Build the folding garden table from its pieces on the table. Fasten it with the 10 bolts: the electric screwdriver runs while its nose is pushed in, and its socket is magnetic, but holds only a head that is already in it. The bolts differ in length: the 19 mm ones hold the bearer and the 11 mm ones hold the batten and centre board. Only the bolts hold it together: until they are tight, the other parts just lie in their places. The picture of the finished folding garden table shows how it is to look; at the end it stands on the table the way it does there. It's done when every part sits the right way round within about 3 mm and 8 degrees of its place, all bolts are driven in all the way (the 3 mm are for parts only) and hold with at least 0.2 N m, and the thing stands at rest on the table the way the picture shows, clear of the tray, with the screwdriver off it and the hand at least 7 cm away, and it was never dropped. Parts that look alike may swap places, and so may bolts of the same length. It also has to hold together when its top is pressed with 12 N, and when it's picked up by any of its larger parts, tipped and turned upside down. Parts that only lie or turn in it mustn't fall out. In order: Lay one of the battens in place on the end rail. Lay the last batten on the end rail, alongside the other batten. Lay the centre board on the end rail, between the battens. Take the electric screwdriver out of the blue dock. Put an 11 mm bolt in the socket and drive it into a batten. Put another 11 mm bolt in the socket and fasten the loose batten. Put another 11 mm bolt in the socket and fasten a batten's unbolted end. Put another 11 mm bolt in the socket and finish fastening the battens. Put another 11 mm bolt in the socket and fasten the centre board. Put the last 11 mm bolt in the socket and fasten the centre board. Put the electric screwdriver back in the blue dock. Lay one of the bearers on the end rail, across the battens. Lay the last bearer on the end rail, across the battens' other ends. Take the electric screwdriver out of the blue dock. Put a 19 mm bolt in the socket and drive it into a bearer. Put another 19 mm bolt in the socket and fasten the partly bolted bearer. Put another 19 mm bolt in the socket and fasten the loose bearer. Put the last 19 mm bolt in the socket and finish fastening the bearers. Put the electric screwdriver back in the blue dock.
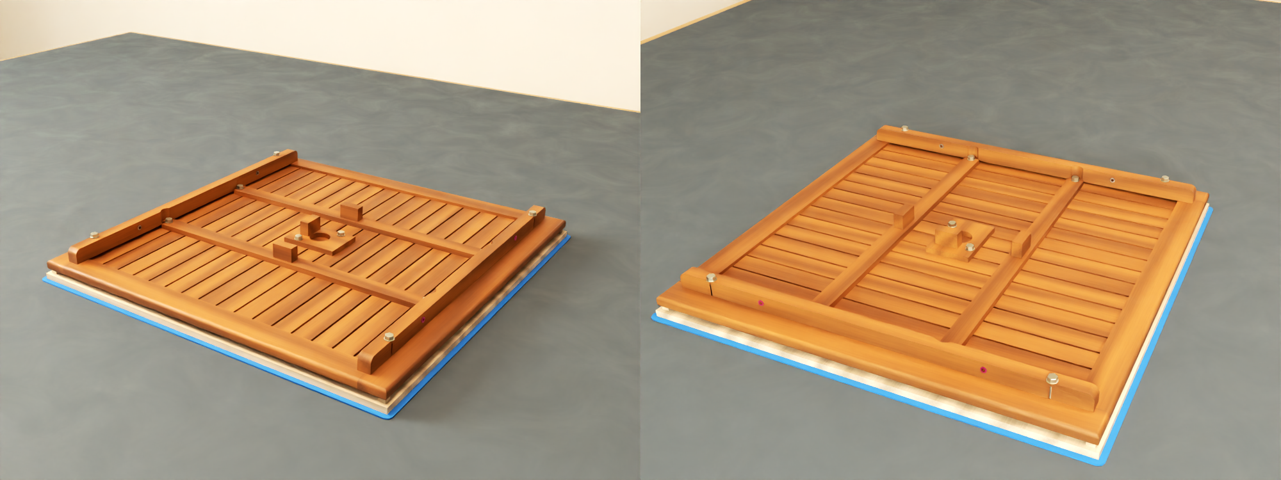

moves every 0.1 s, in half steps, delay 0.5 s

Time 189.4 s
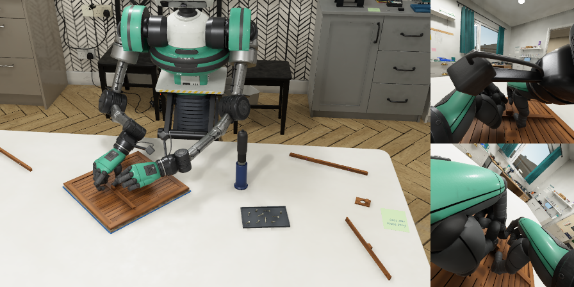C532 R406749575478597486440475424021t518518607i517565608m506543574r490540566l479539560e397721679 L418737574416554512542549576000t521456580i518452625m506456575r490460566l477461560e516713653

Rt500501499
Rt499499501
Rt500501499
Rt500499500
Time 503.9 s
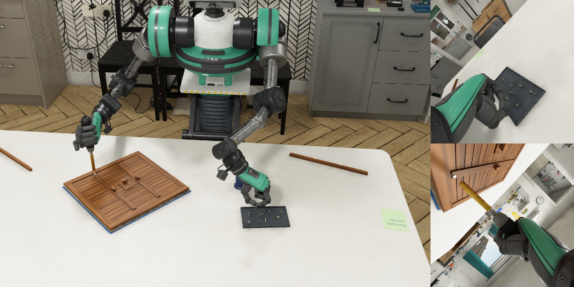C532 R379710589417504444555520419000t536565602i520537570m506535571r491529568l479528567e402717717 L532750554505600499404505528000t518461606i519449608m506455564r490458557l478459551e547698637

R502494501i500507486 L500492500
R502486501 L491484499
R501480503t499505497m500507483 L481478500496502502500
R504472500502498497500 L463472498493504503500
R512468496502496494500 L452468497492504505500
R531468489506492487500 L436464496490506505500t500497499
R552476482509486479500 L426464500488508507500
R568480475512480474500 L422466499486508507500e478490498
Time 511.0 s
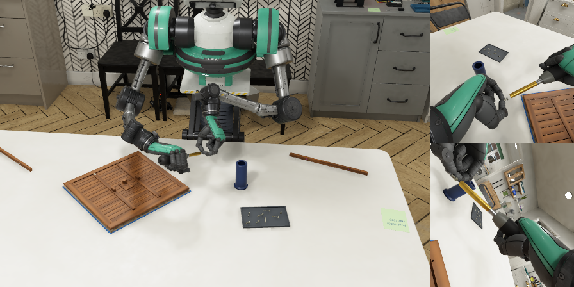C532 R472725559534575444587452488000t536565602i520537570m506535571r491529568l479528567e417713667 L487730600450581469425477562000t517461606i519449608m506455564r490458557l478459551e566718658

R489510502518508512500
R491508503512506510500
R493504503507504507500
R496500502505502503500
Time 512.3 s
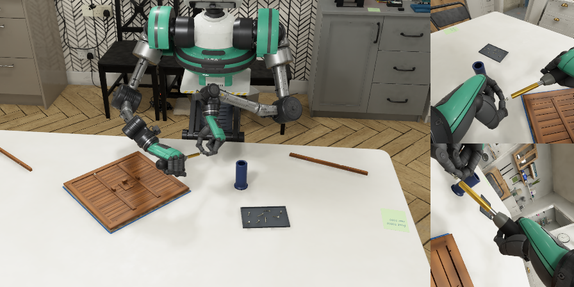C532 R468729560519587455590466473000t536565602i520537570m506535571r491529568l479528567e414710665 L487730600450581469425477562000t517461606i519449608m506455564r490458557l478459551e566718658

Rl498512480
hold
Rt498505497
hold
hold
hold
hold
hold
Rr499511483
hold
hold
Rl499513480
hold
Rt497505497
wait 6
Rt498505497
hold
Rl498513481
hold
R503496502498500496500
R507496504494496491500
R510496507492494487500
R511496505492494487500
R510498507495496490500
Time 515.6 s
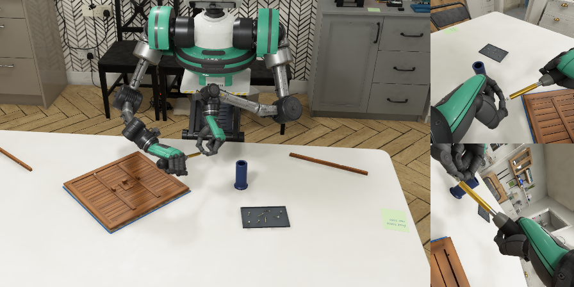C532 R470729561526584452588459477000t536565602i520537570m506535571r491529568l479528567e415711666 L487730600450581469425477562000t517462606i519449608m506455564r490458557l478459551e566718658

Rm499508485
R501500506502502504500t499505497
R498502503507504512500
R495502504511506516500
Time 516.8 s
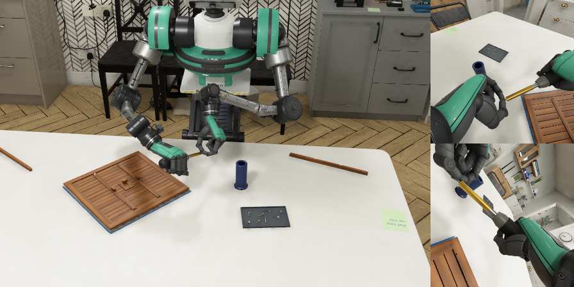C532 R470731563516589457591470471000t536565602i520537570m505535571r491529568l479528567e413710666 L488730600450581469425477562000t517462606i519449608m506455564r490458557l478459551e566718658

hold
hold
hold
hold
hold
hold
Rm500508485
hold
hold
hold
hold
hold
Rt497505497
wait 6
Rt498505497
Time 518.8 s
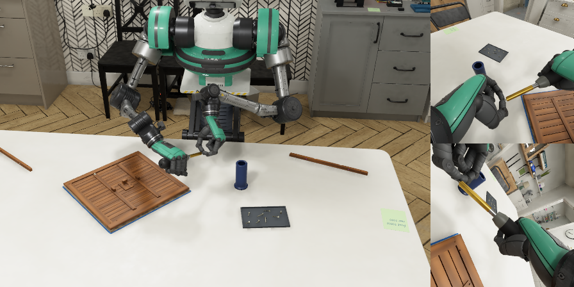C532 R468731564510591460592476468000t536565602i520537570m506535571r491529568l479528567e413709665 L487730600450581469425477562000t517462606i519449608m506455564r490458557l478459551e566718658

hold
hold
hold
hold
hold
hold
Ri500506485
hold
Rt499505497
hold
hold
hold
hold
hold
hold
Rm501508485
hold
Rt498505497
hold
Lt500496498
Rm500508485
hold
hold
hold
hold
Rm499508486
hold
hold
hold
Rm500508485
hold
Rl499513480
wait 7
Rl498513481
hold
hold
Rt497505497
hold
hold
hold
hold
hold
hold
Rt498505497
hold
hold
hold
hold
Rm501507485
hold
L501498503t499496498
Rt499505497i501506486
hold
Rm500507485
L500500500
hold
hold
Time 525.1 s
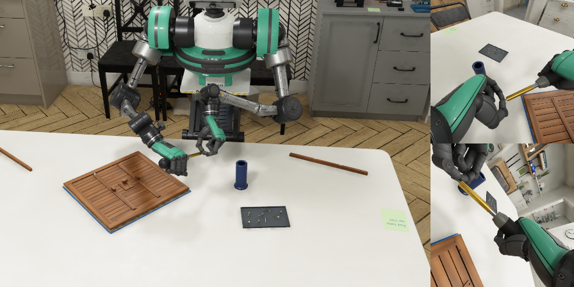C532 R468731564510591460592476468000t535565602i520537570m506535571r491529568l479528567e413709665 L487730600450581469425477562000t517462606i519449608m506455564r490458557l478459551e566718658

L502498501
Ri500506486m499507485
Lt501497498
L499500502
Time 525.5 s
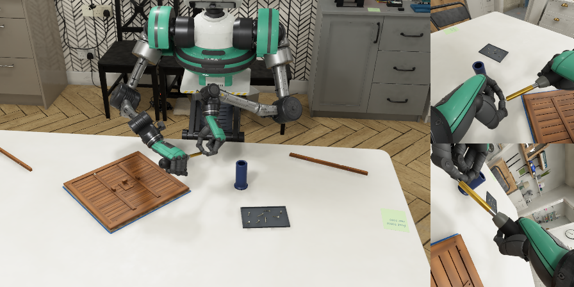C532 R468731564510591460592476468000t536565602i520537570m506535571r491529568l479528567e413709665 L487730600450581469425477562000t516461606i519449608m506455564r490458557l478459551e566718658

hold
L499498502
hold
hold
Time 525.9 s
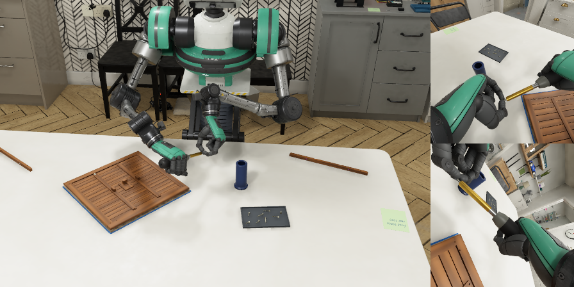C532 R468731564510591460592476468000t536565602i520537570m506535571r491529568l479528567e413709665 L487730600450581469425477562000t516461606i519449608m506455564r490458557l478459551e566718658

L502498501
hold
L500500500t500498499i500503498
Rt497506497 Lt500499500i500501500
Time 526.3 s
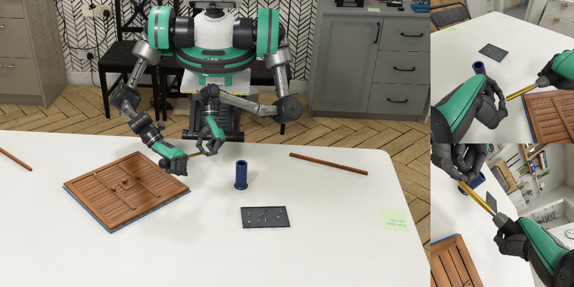C532 R468731564510591460592476468000t536565602i520537570m505535571r491529568l479528567e413709665 L487730600450581469425477562000t517462606i519449608m506455564r490458557l478459551e566718658

Rm500507484 Lt500501500i500499500
Ri499507486 Lt500502500i500498500
Lt500503500i500497500
Rr499510482 Lt500507501i499491500m500500502r500500502l500501502
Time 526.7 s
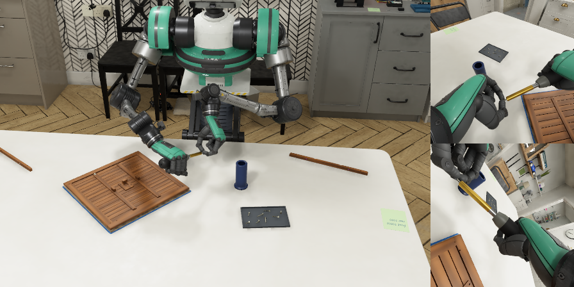C532 R468731564510591460592476468000t536565602i520537570m505535571r491529568l479528567e413709665 L487730600450581469425477562000t517462606i519449608m506455564r490458557l478459551e566718658

Lt501505500m500500504r500501504l501503503
Lt501502500m500500506l501502505
Ri500506485 Lm500500506r501503504
Lm500500505r500502504l500500503
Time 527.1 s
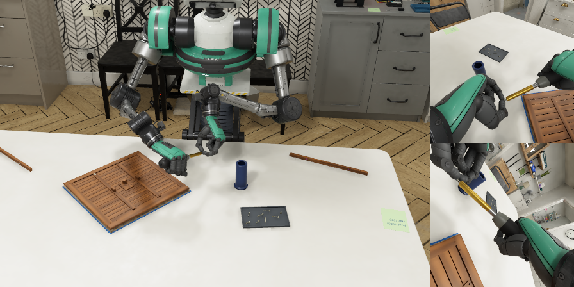C532 R468731564510591460592476468000t536565602i520537570m505535571r491529568l479528567e413709665 L487730600450581469425477562000t517462606i519448608m506455564r490458557l478459551e566718658

Lm500500502r500501503
Lm500500502r500500502l500500502
hold
R497496498 L502500501r500499501l500500502
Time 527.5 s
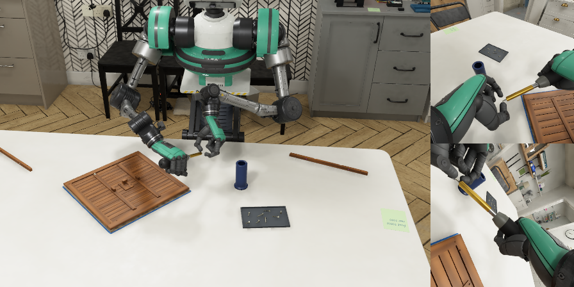C532 R468731564510591460592476468000t535565602i519537570m505535571r491529568l479528567e413709665 L487730600450581469425477562005t517468606i518439608m506456568r490459560l479461555e566718658

R492492490t499505496 L503500502m500501501r500499501
R483486479 L505500503
R475478472499502502500i501506485 L507496497498496496500i500501500r500500501
R469474475493508507500t498505497 L508484481495492492500t500497499i500503499m500500499r500500499l500500499
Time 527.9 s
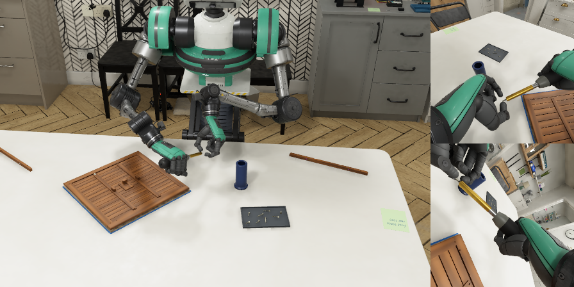C532 R468731564510591460592476468000t535565602i520537570m505535571r491529568l479528567e413709665 L487730600450581469425477562005t518467606i518439608m506456573r490461564l479461558e566718658

R465470484485512512500 L507472459494486487500t500496498i500504498m500500497r500500497l501500497
R462468499479516517500m501508485 L505460437492480483500t500496498m500500497
R463466509475520520500t498505498 L503454426492474478500t500501501i500499501m500500502r500500502l500500501
R465466513474522521500 L504454420492472476500m500500502r500500502l500500502
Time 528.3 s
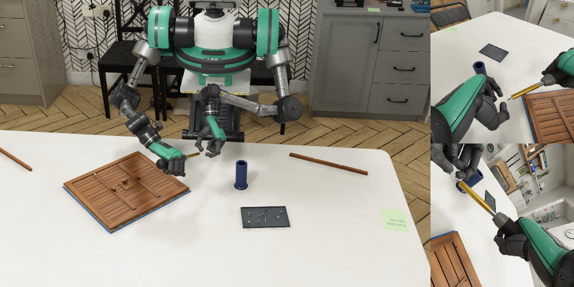C532 R467730562510591460592476468000t536566601i520537570m505535571r491529568l479528567e413708663 L488730600450581469425477562004t518467606i518439608m506457574r490460566l478461560e567718658

R464470512474520521500e481514537 L508462417492472476500m500500502r500500502
R464470512474520521500m500508485 L513470418494472477500m500499501r500500501e439460465
R464472512474520521500i500506486r498511483 L517480418496472476500
R464470512474522521500 L522490419498472477500
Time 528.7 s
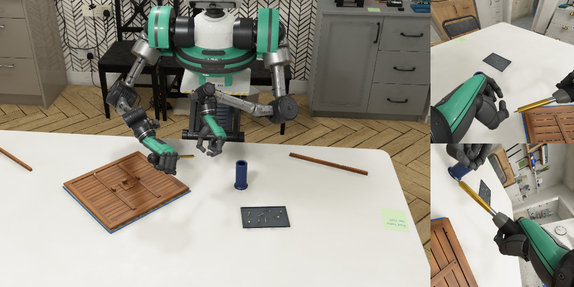C532 R458724558497586450591481462000t536566601i520537570m506535571r491529568l479528567e410706664 L490725590462583460417488554000t518463604i519442606m506457571r490460563l479461557e561715653

R462472511474522521500 L531500420501474477500e456446465
R460472510476524523500l498512481 L542514425504476479500e472442463
R460476510477526521500m499508485 L555524433509478479500e488440464
R459476512478526519500t498506496 L567532444511484483500e502448471
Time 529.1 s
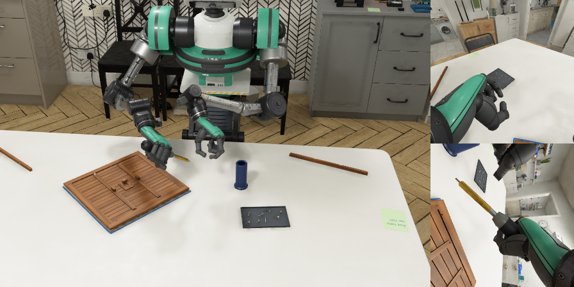C532 R450717560477574436587486453000t536565602i520537570m506535570r491529568l479528567e405709671 L493718573485586452407504537002t518466606i518440608m506457574r490460566l479461559e549707644

R458478513478526519500r499511483 L579534456516490486500
R455476514479528522500 L587536468520496491500
R454478513480530520500 L591540480524502496500
R452478512483530520500l498513481 L594538487524508499500
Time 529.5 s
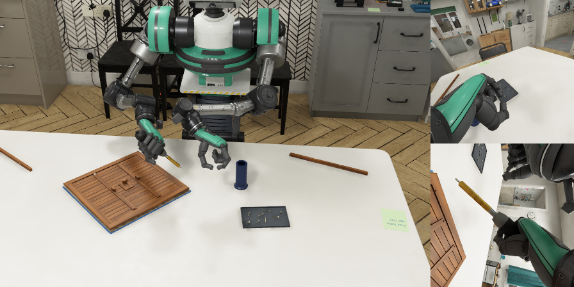C532 R442712561460559430582488443000t536565602i520537570m506535570r491529568l479528567e404712678 L499718559505588452404518522003t518466606i518440608m506456574r490460566l479461559e539697637

R452482515485530519500 L595536493526512500500
R449488520488532518500m500508485 L598532499527516503500e586512503
R447490523491536518500 L598532506528518504500
R446490525495536516500 L597530508527518506500
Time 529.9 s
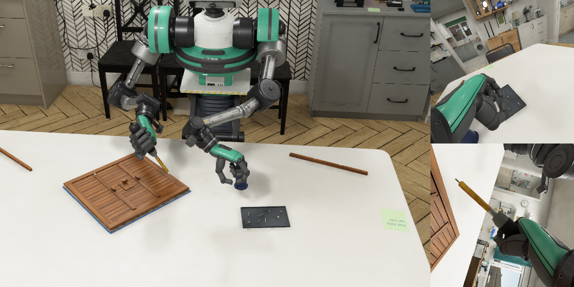C532 R432706564438538432570489430000t536565602i520537570m505535570r491529568l479528567e407716683 L516726550518592464405525517003t518466606i518440608m506456574r490460566l479461559e541689633

R448490528497536515500 L584532509524516506500
R447496535501538513500l499513481 L562538507518512505500
R447500542506538513500i499506485 L536540507511508502500
R450504548510538511500 L517532504
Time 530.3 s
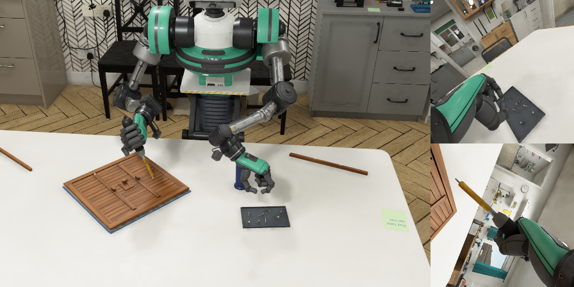C532 R421702568420522444555489417000t536565602i520537570m505535570r491529568l479528567e410719686 L536734549515597480407520529003t518466606i518440608m506456574r490460566l479461559e555692633

R451506557513536509500 L504520500
R457508570517536506500 L500510500500500500500
R460508584520534506500
R469510596521530504500
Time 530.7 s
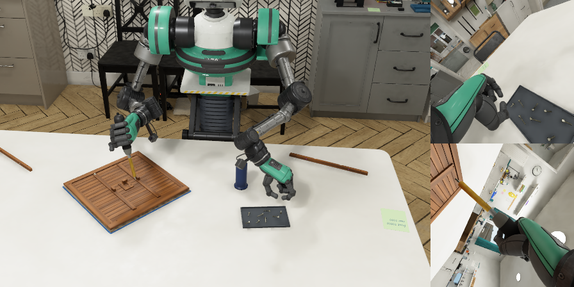C532 R409701575407513465534492406000t536565602i520537570m505535570r491529568l479528567e414721687 L550741551510599494410512541003t518466606i518440608m506456574r490460566l479461559e569694636

R477506602518526505500i500506485
R481504602517522504500
R485504593515518503500
R493516569513512501500
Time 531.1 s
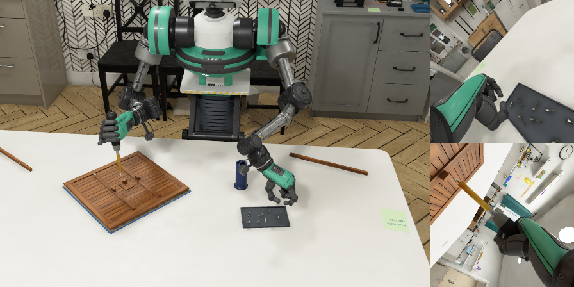C532 R401701585401508486514500401000t536565602i520537570m505535570r491529568l479528567e415722689 L552745551510599495410511542003t518466606i518440608m506456574r490460566l479461559e570696637

R497524546509508501500
R499530521l498513481
R500528507
R500518500m500508486
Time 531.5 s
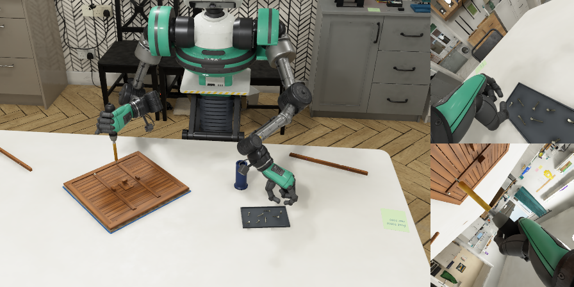C532 R395703606400504504496512401000t536565602i520537570m505535570r491529568l479528567e413724699 L552745551510599495410511542003t518466606i518440608m506456574r490460566l479461559e570696637

R500508500
hold
R502500501499500497500
hold
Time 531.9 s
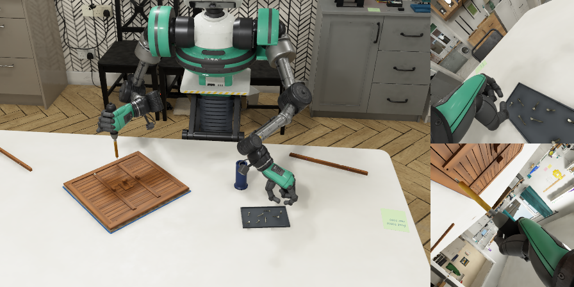C532 R394708616401502510491518402000t536565602i520537570m505535570r491529568l479528567e412724707 L552745551510599495410511542003t518466606i518440608m506456574r490460566l479461559e570696637

hold
hold
Rt498505497i501506486
hold
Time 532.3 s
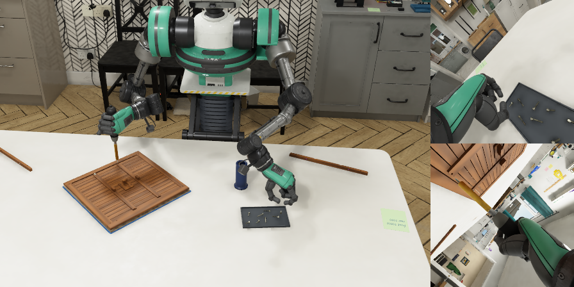C532 R394709616401503510490518402000t536565602i520537570m505535570r491529568l479528567e412724708 L552745551510599495410511542003t518466606i518440608m506456574r490460566l479461559e570696637

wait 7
Ri500506486
Rt497505497
hold
hold
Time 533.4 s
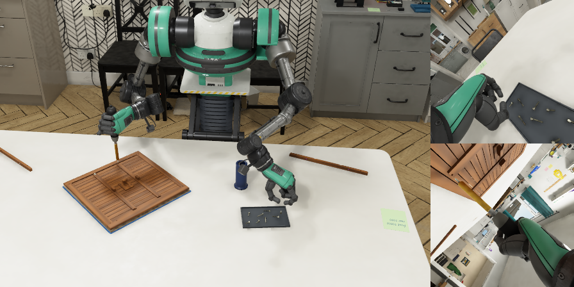C532 R394710616401503510490518402000t536565602i520537570m505535570r491529568l479528567e413724708 L552745551510599495410511542003t518466606i518440608m506456574r490460566l479461559e570696637

hold
Rt498505497
hold
Rr499511484
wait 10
Rr498511484
hold
hold
hold
hold
Rt499504497
hold
hold
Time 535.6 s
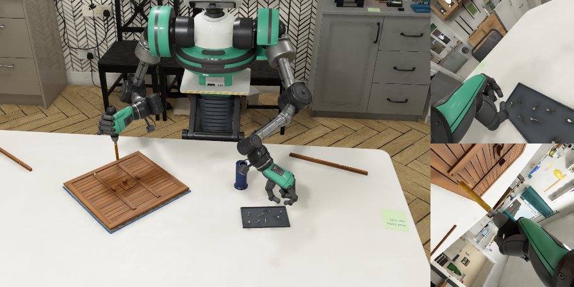C532 R394710616401503510490518402000t535565602i520537570m505535570r491530568l479528567e413724708 L552745551510599495410511542003t518466606i518440608m506456574r490460566l479461559e570696637

Rr499511483
hold
hold
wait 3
Ri500506485
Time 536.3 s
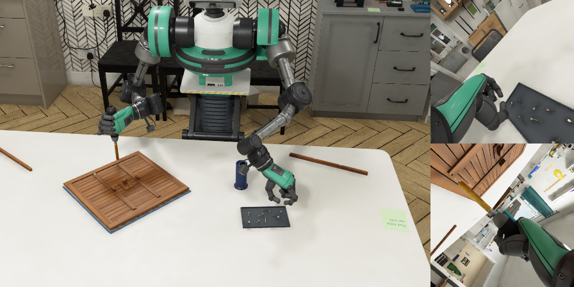C532 R394710616401503510490518402000t536565601i520537570m505535570r491530568l479528567e413724708 L552745551510599495410511542003t518466606i518440608m506456574r490460566l479461559e570696637

hold
hold
hold
hold
hold
Rt498505498
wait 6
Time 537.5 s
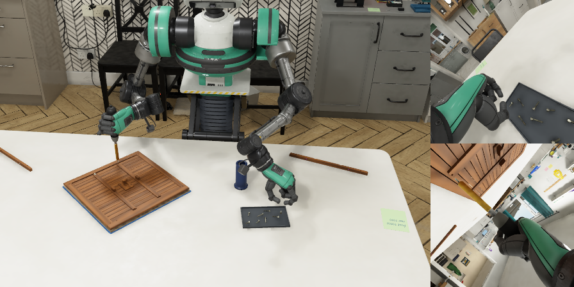C532 R394710616401503510490518402000t536565602i520537570m505535570r491530568l479528567e413724708 L552745551510599495410511542003t518466606i518440608m506456574r490460566l479461559e570696637

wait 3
Rt498505496 L500502500
R500500500 L501508503
R501502498 L501516503
Rt498505497 L501524503500502500500
R503502499 L500528500
R500504500 L500528500500502500500
R500504500 L502522501
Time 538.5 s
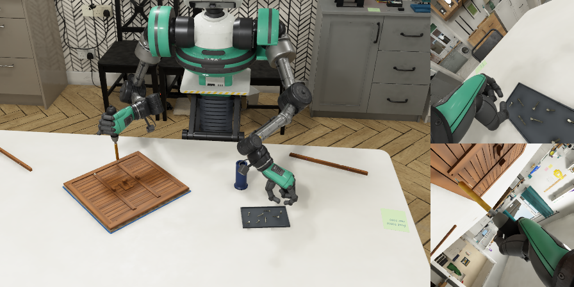C532 R394710616401503510490518402000t536565602i520537570m505535570r491530568l479528567e413724708 L552745551510599495410511542003t518466606i518440608m506456574r490460566l479461559e570696637

Rt498505498 L502518501
L500514500
R502500501i500507486 L500512500
L500508500
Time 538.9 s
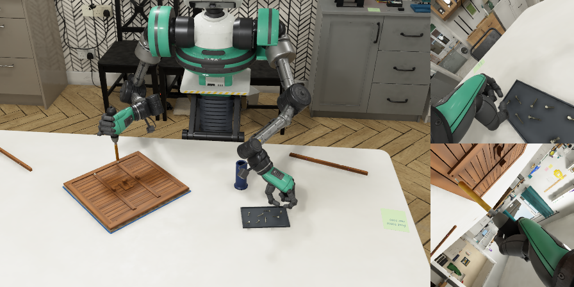C532 R394710616401503510490518402000t536566601i520537570m505535570r491530568l479528567e413724708 L552750551510599495410511543003t518466606i518440608m506456574r490460566l479461559e569697638

L499506502
R500500500 L499506502
R500502500 L500506500
R500502500 L500506500
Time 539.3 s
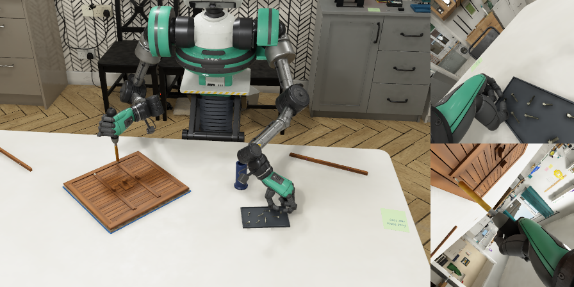C532 R394711616401503510490518402000t536565602i520537570m505535570r491530568l479528567e413724708 L552754551510599496410511543003t518466606i518440608m506456574r490460566l479461559e568698638

R500502500
Lt500501501i499499501
Rr498510483
Rt498505496
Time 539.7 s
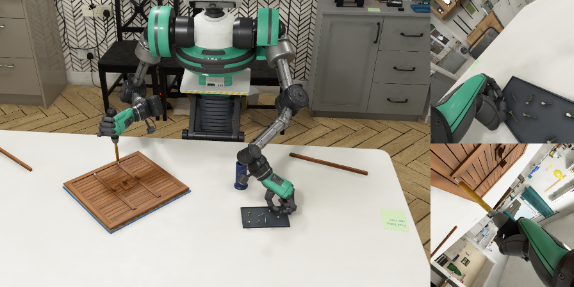C532 R394711616401503510490518402000t536565602i520537570m505535570r491530568l479528567e413724708 L552755551510599495411511543002t518465606i518441607m506456574r490460566l479461559e567698638

hold
Lt501501502
hold
Rr499510483
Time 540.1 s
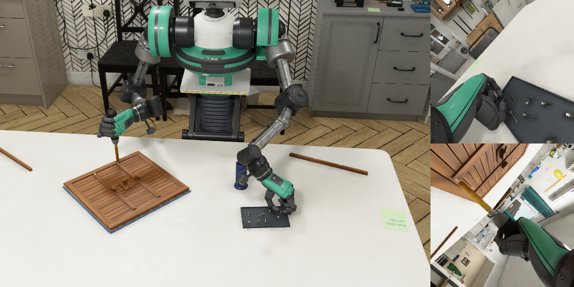C532 R394712616401503510490518402000t536565602i520537570m505535570r491530568l479528567e413724709 L552755551510599495411512543002t517465606i518441607m506456574r490460566l479461559e567698638

Lt501502502
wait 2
Lt501503502
Rt498504498
R501502498
R501504498
R502508501 Lt501503502i499499501
R502508501
R502508501 Lt501504502
R500508500
R500510500 Lt501504502
R501510498
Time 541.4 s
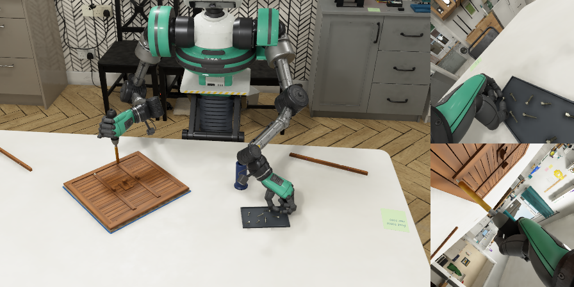C532 R394713616401503510490518402000t536565601i520537570m505535570r491530568l479528567e413724709 L552755551510599495411511543002t517465606i518440608m506456574r490460566l479461559e567698638

R501510498 Lt501503502
hold
hold
R503508499 Li499498501
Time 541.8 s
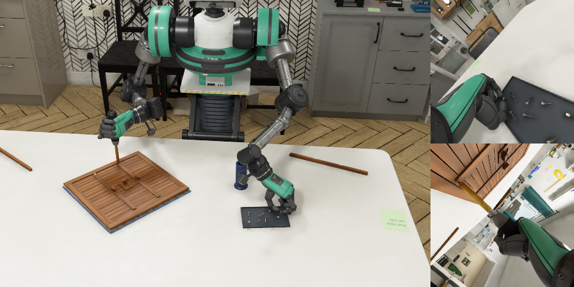C532 R394714616401504510490518402000t536565601i520537570m505535570r491529568l479528567e413724709 L552755551510599495411511543002t518466606i518441608m506456574r490460566l479461559e567698638

hold
hold
hold
Rr500510482
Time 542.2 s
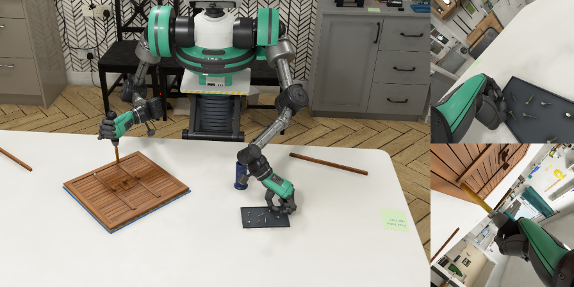C532 R394714616401504510490518402000t536565602i520537570m505535570r491529568l479528567e413724709 L552755551510599495411511543002t518466606i518441608m506456574r490460566l479461559e567698638

R501508498
Lt500503502
hold
hold
